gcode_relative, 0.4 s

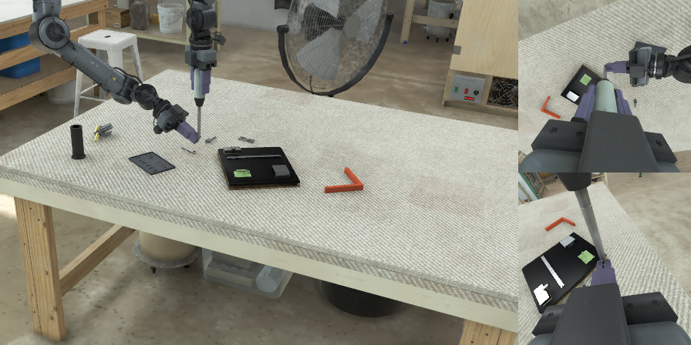R 447 -8 911, 83 31 -46, 35 -94 0, 2. L 461 0 1080, 0 0 -100, -100 0 0, 35. Base. Camera 1841 -1016 1663, -65 61 -45, 66 75 6

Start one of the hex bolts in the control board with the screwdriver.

T1 G91 G1 X-1.3 Y0.6 Z2.7 A0.1 B0.1 C-0.4 S0.0
T2 G91 G1 X0.0 Y0.0 Z0.0 A0.0 B0.0 C0.0 S0.4
